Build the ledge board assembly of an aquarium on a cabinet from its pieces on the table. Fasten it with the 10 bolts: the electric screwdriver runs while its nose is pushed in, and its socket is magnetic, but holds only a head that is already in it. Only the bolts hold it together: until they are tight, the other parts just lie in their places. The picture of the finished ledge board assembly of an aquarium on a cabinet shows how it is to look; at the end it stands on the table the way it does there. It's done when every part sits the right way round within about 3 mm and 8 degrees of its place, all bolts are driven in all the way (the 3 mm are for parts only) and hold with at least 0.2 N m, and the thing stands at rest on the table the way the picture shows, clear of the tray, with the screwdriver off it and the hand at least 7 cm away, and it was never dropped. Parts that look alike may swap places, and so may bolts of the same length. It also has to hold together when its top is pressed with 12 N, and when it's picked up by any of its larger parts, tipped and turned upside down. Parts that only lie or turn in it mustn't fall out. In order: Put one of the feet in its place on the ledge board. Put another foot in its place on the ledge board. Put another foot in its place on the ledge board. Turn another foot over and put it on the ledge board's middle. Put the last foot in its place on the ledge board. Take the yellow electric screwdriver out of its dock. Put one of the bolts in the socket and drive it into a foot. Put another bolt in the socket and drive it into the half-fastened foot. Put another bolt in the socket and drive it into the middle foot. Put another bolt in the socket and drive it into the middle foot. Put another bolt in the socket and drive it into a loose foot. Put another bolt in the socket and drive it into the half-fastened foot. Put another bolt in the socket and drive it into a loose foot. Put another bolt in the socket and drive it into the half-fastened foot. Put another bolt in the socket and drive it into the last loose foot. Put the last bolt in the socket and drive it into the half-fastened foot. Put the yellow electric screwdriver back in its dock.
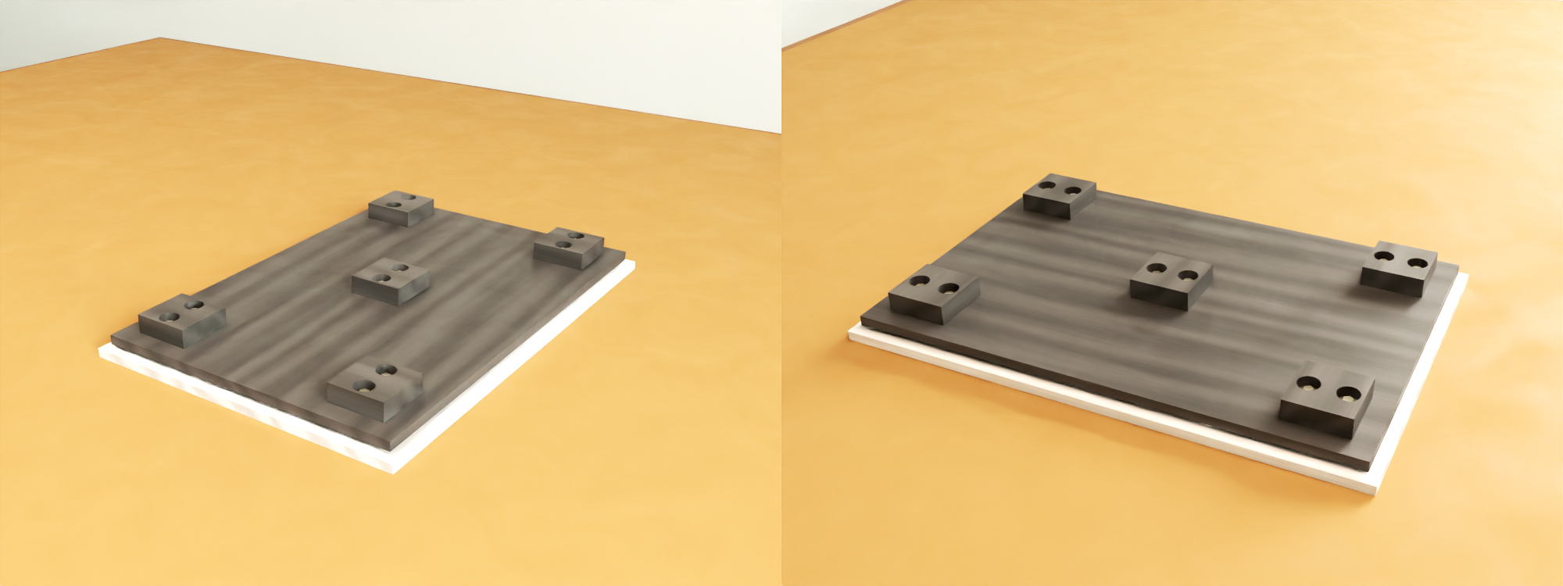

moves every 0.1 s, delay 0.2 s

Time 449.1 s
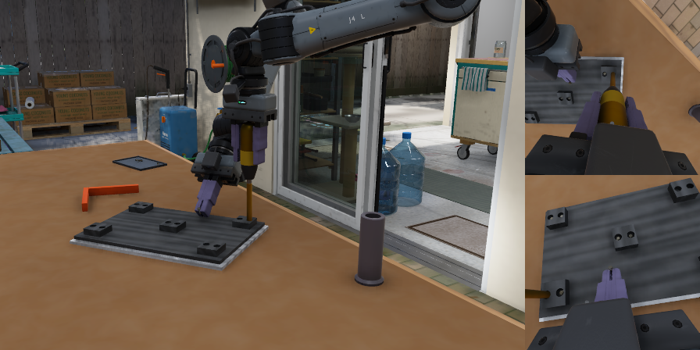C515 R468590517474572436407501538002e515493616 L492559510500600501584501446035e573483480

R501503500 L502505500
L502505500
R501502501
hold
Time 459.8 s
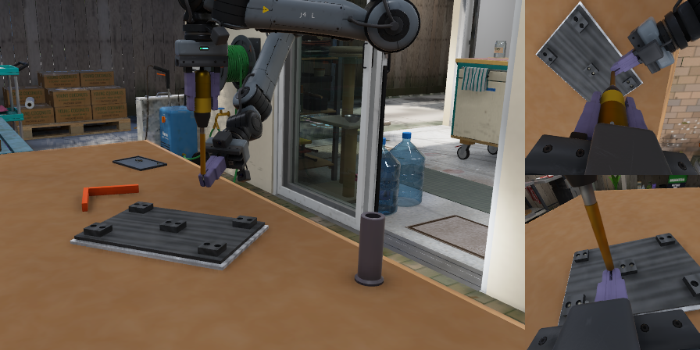C515 R469573520465537414407501538002e516491628 L469536520500600499595500532035e556494507

L500500499500497500500
L500501499500497500500
hold
hold
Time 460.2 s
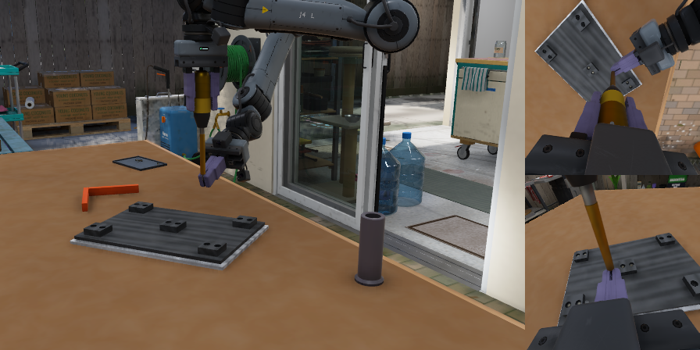C515 R469573520465537414407501538002e516491628 L469536519500600499593500536035e556494507

L500500500
hold
hold
L500501500500499500500
hold
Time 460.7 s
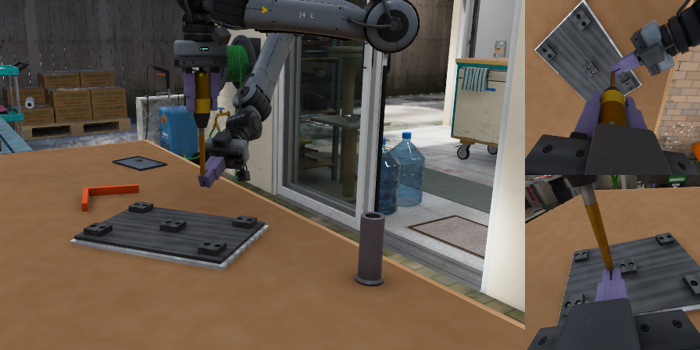C515 R469573520465537414407501538002e516491628 L469536519500600499593500537035e556494507

hold
L500499500500501500500
L500498500500503500500
L500497500500503500500
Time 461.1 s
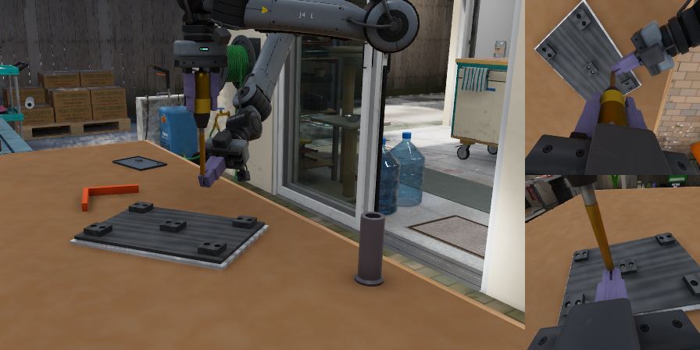C515 R469573520465537414407501538002e516491628 L469536520500600499593500537035e556494507

L501498499500502500500
L501499500
R500501500500500500500 L500499501
L498499501500500499500
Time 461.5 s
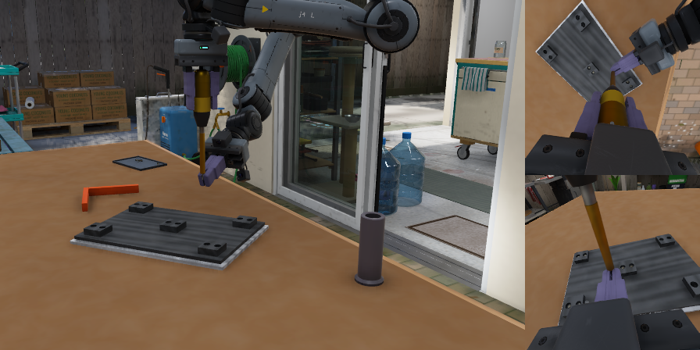C515 R469573520465537414407501538002e516491628 L469535519500600499594501534035e557494507

L497500500
L498500499
L500500498
R501500500 L501500498500501501500
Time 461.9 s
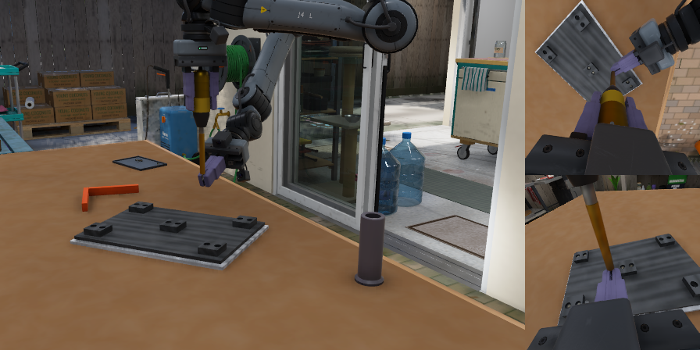C515 R469573520465537414407501538002e516491628 L468535520501600499594500534035e555494508

L501499498500504501500
L501499499500506500500
L500499501499505500500
L500499502
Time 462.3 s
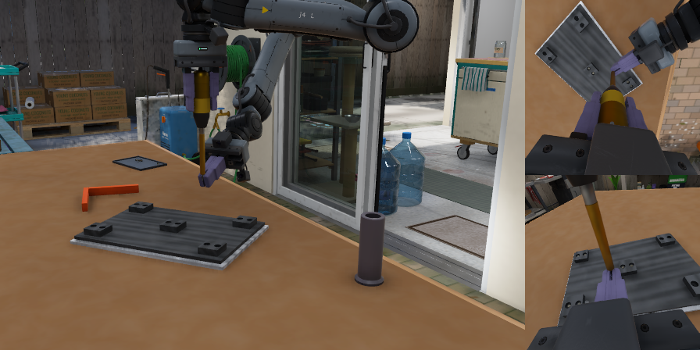C515 R469573520465537414407501538002e516491628 L469536519500600500595500530035e556494509

L499499501500498500500
L499500500500494500500
L499500500500492500500
L499501499500492500500
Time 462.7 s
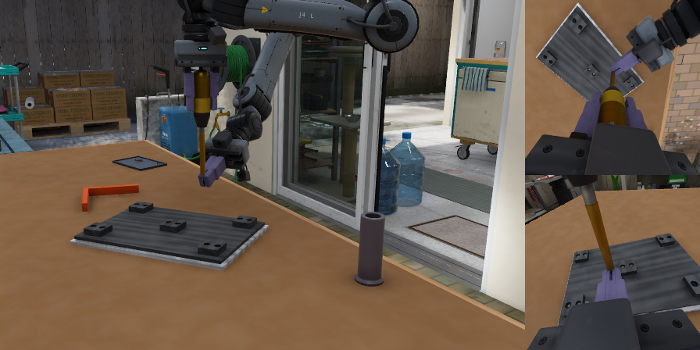C515 R469573520465537414407501538002e516491628 L469536520501600499595500531035e556494508

L500501499500493500500
L500501499500494501500
hold
L500500500
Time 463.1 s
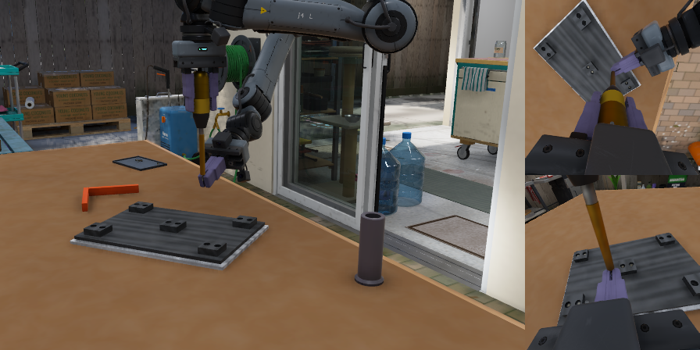C515 R469573520465537414407501538002e516491628 L469536519501600500591499541035e556494508

hold
hold
hold
hold
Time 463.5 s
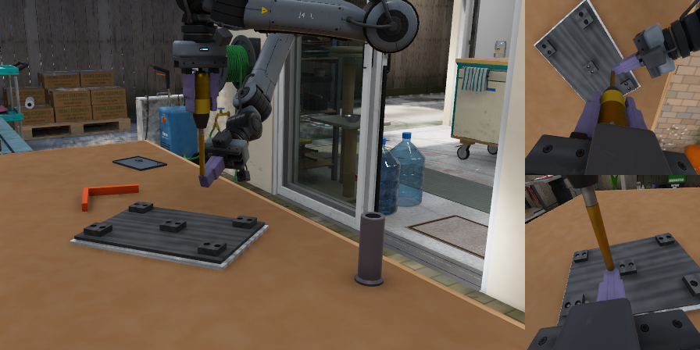C515 R469573520465537414408501538000e516491628 L469536519500600499591500542035e556494507

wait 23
R500500500500500500514
R500500500500500500512
L500499500500500500500
hold
hold
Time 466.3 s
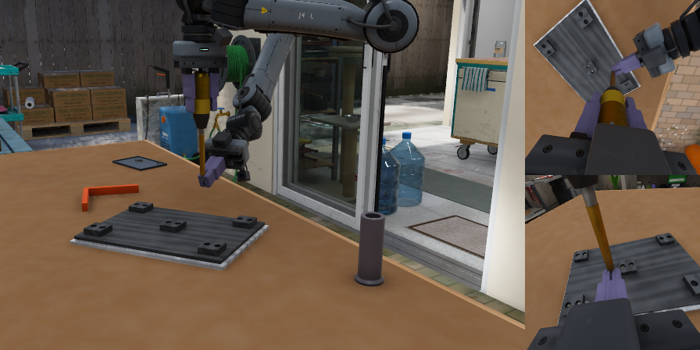C515 R469573520465537414407501538008e516491628 L469536519501600499591500542035e556494507

hold
R500500501
R503499507499500498500e505497503
R505498515498500495495 L499499499
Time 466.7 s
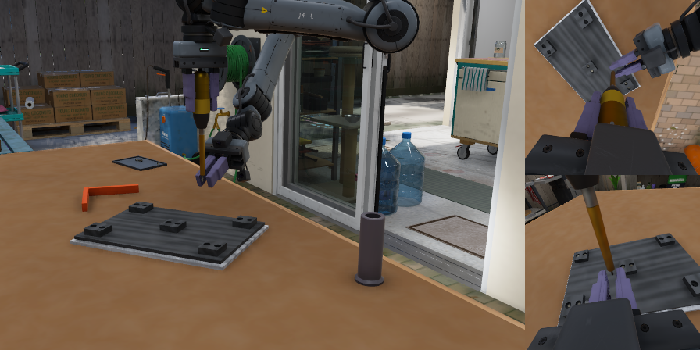C515 R469573520465537414407501538014e516491628 L469536519501600499591500542035e556494507

R504498527497501489500 L497500495
R498498536495501482500 L491500490
R492500540493501476500 L480503487
R486502539492502473500 L468507486
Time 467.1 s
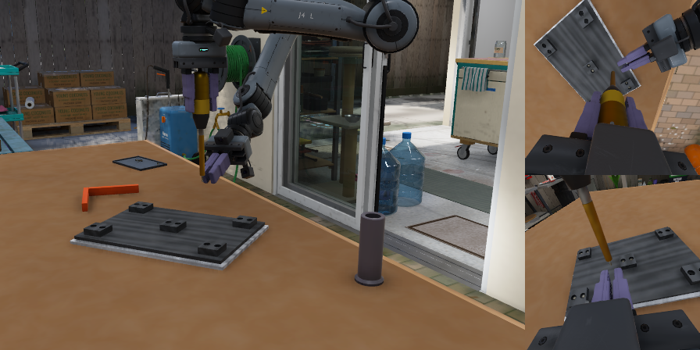C515 R471572529469538413409514539007e518489636 L468536518501600499591500542035e555494508

R483502538492502472500 L461509486
R481501538493502471500 L459510487
R481501538495503471500 L456511489
R480500537496504471500 L454511491
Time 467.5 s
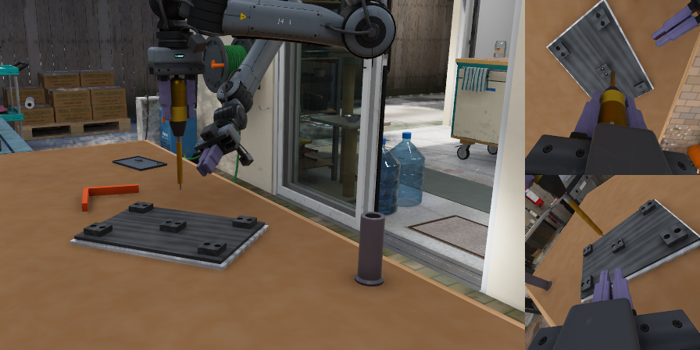C515 R465573547482537409425554537007e511488646 L453540512501600499591499542035e539498509

R481500540497504470500 L455510491
R482501543498504470500 L456509492
R482502544500505471500 L459509492
R482502544501506471500 L464510492
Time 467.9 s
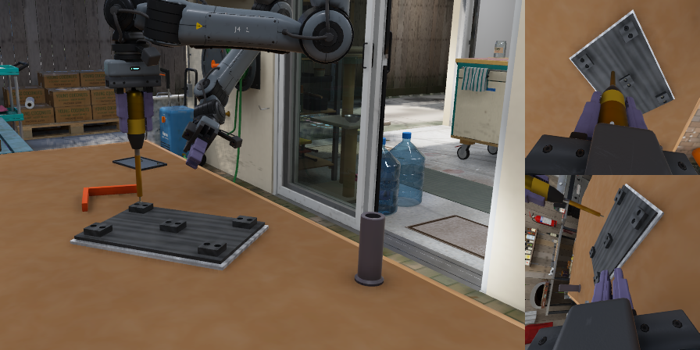C515 R456573567495538408464586537007e502488654 L431546507501600499591499542035e520499506

R483502543503506471500 L476511494
R482503543505507472500 L489511496
R481503545506508473500 L497507498
R480502545508509474500
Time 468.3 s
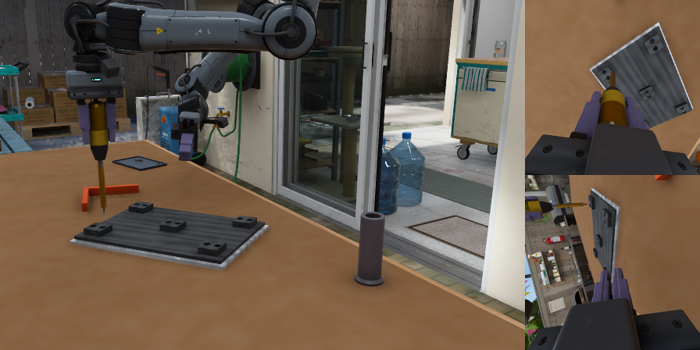C515 R449574585502541409503591541007e492486660 L420551505501600499591500542035e509497503

R479502546510510474500
R479503546512511475500e478490516
R479504545514512477500
R479504545515512478500e478485517
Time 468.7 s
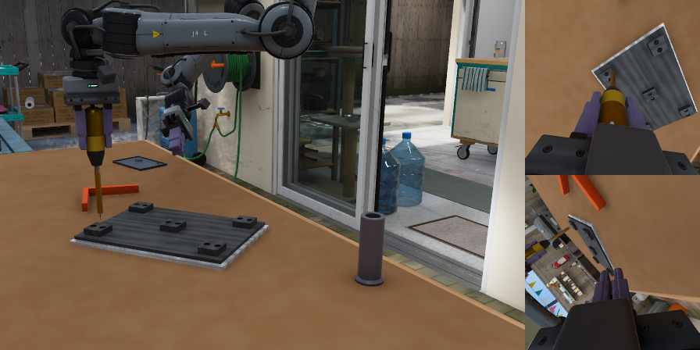C515 R440575605508551414545575549007e482483666 L420552505501600499591500542035e509498502

R481504546515514479500
R481504548517515481500e483485515
R483503546518516482500e487484516
R482502545519517484500
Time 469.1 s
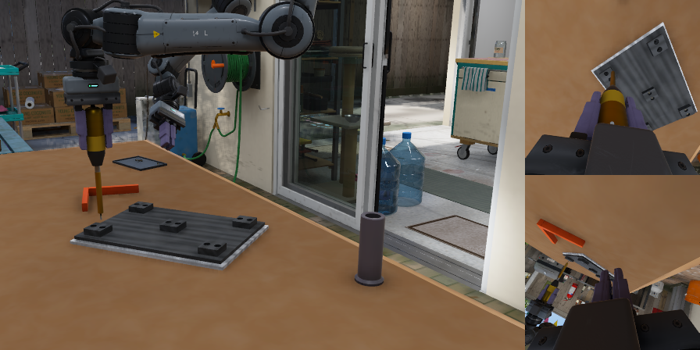C515 R432577626511566426575543550007e474476673 L419552505500600499591500542035e509497502

R481503543519517486500
R482506540520517487500
R485515532520517489500
R490523523518516492500
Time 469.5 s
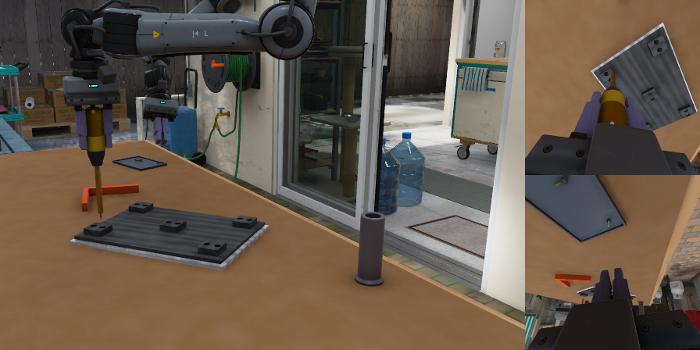C515 R424579647512582444593510535007e469472677 L420552505501600499591500542035e509498503

R496525512513512494500
R498521506508508497500
R498512503504504499500
hold
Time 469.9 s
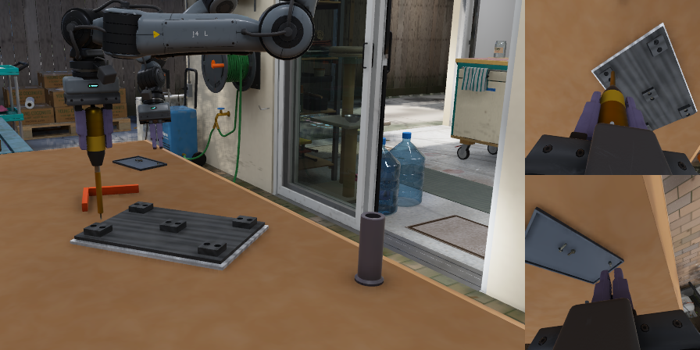C515 R420589656513592463599492513007e465475673 L420552505501600499591500542035e509498502

hold
hold
hold
hold
hold
